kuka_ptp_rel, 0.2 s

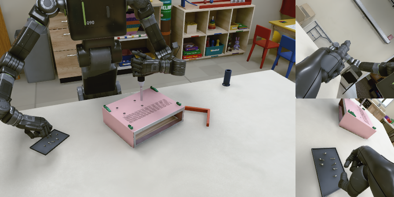R joints 24 40 -19 65 87 -89 -95, 404 -338 58, -5 10 -99, 1 99 10, 4, tips 17 33 107, 18 61 108, 6 44 74, -10 41 66, -22 39 59. L joints 12 22 -9 98 121 -87 13, 315 88 326, -73 -68 8, -68 72 -10, 0, tips 66 -94 80, 21 -44 79, 5 -38 74, -11 -35 72, -29 -49 78. Torso joints 394. Base. Camera 1390 -193 792, -81 27 -52, 32 95 0

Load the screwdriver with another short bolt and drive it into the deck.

R: PTP_REL {A1 0.14, A2 -0.67, A3 -0.32, A4 -1.78, A5 -0.42, A6 0.55, A7 -1.43}
R: GRIP(4.0)
